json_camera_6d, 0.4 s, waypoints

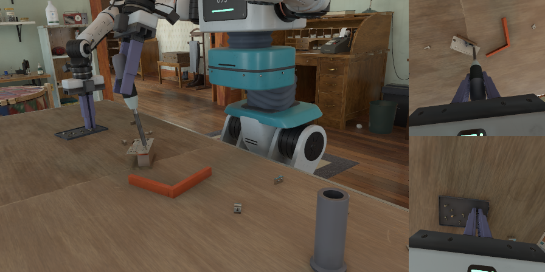R -397 -38 1192, 5 95 30, 71 -25 66, 6. L -187 -108 781, -20 98 0, 58 12 -81, 34. Base. Camera 323, -5 -95 -30
{"right": {"position": [-0.397, -0.038, 1.192], "rotation": [-0.706, -0.183, 0.684, 0.706, -0.249, 0.663], "gripper": 0.006}, "left": {"position": [-0.187, -0.108, 0.781], "rotation": [0.790, 0.161, 0.592, 0.579, 0.122, -0.806], "gripper": 0.034}, "base": [0.000, 0.000, 0.000]}

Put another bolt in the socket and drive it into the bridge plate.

{"right": {"position": [-0.398, -0.038, 1.192], "rotation": [-0.713, -0.180, 0.678, 0.700, -0.249, 0.670], "gripper": 0.000}, "left": {"position": [-0.167, -0.113, 0.780], "rotation": [0.740, 0.258, 0.621, 0.590, 0.195, -0.784], "gripper": 0.001}, "base": [0.000, 0.000, 0.000]}
